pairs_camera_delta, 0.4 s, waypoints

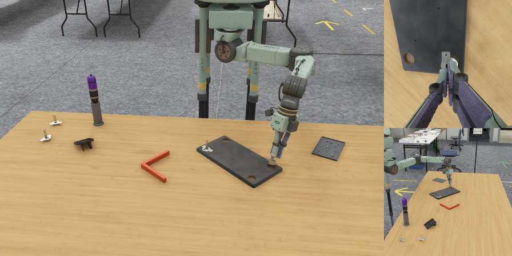R 299 87 1278, -18 92 35, 77 -10 64, 0. Base. Camera 788, -1 -87 -50

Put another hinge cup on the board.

position x=+1 y=+5 z=+3 rotation rx=+0.0 ry=+0.1 rz=+0.0
